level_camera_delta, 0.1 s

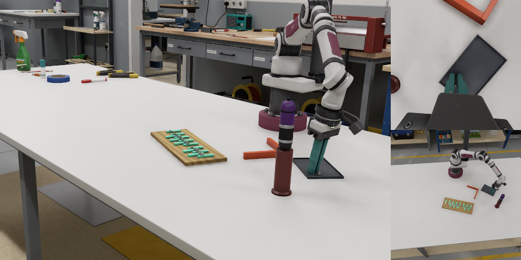R 320 436 1187, -12 98 14, 77 0 63, 6. Camera 1213, 1 27 96, 100 -2 0

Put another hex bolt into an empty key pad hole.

R499491500500501500498
